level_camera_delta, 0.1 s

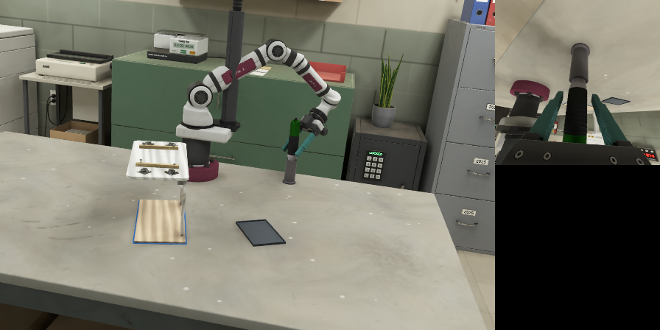R 205 547 1827, -54 70 -46, 64 -1 -77, 56. Camera 669, 3 32 95, 100 -9 0

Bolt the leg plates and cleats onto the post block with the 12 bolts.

R517497513
